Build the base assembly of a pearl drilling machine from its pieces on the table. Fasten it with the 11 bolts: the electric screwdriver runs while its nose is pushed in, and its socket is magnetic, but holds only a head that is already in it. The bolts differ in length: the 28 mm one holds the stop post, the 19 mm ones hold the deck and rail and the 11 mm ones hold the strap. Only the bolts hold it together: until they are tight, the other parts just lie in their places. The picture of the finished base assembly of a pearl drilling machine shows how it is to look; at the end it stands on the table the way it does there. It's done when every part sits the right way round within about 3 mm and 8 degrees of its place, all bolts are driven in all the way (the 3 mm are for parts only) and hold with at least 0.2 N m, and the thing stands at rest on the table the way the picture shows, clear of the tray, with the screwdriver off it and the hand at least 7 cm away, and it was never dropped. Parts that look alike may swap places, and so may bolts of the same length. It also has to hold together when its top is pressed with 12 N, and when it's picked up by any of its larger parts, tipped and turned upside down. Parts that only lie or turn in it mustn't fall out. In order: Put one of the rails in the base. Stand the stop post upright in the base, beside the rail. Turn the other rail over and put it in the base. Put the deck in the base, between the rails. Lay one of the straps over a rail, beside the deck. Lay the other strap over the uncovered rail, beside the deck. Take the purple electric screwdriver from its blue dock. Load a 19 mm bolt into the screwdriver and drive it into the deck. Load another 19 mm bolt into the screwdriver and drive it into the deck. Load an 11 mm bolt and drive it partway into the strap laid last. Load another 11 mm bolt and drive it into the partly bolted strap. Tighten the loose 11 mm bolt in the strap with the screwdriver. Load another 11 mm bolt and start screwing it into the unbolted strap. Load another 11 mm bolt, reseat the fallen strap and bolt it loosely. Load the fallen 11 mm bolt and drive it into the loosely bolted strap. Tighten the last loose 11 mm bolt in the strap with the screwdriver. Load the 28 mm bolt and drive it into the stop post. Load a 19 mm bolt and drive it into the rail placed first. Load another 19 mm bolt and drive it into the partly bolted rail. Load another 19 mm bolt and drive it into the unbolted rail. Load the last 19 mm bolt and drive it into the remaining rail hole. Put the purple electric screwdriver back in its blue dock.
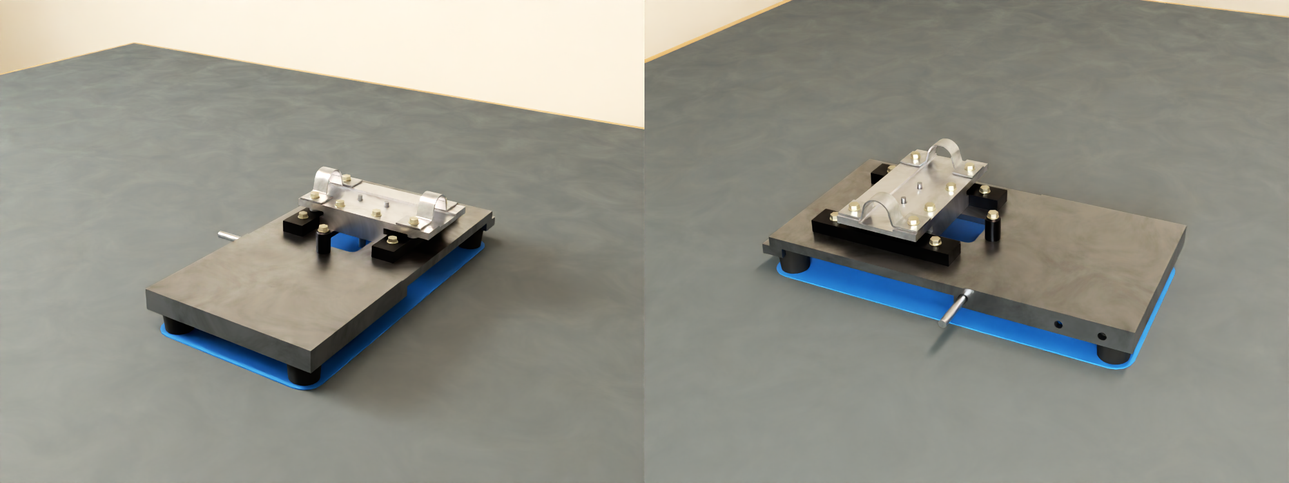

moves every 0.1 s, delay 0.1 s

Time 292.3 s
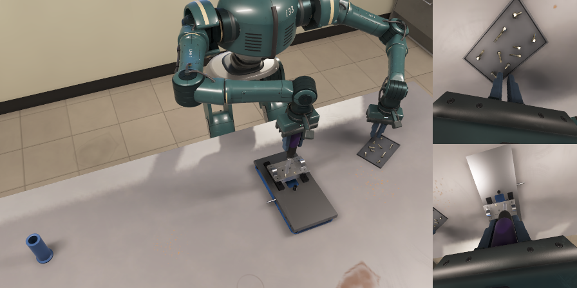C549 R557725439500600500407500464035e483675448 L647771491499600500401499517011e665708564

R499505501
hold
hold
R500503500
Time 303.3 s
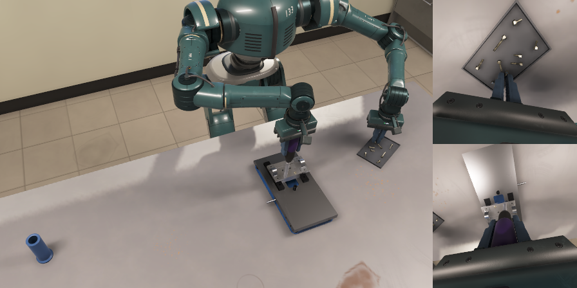C549 R556731439500600500407500464035e482678448 L648775488499600500402499520006e664711561

L501504500
hold
hold
L500500500500500500494
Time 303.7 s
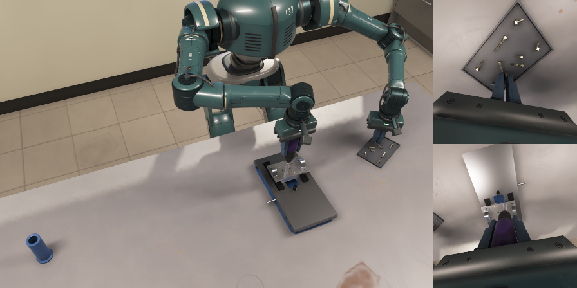C549 R556731439500600500407500464035e482678448 L648776488499600500402499520006e663712561

hold
hold
hold
hold
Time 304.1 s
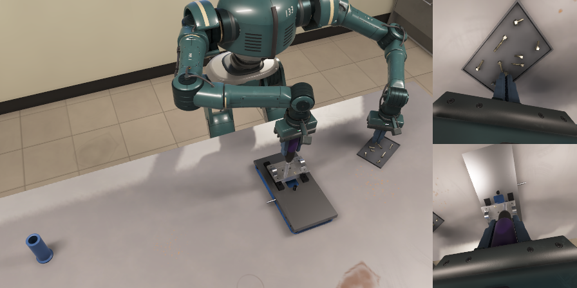C549 R556731439500600500407500464035e482678448 L648776488499600500402500521003e663712561

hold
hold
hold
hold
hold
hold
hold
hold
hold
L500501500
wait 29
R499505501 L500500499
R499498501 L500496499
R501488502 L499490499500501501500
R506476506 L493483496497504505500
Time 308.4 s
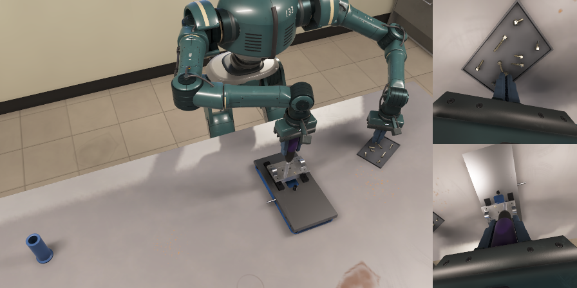C549 R556730439500600500407500464035e482678448 L648775488499600500402499521003e664712561

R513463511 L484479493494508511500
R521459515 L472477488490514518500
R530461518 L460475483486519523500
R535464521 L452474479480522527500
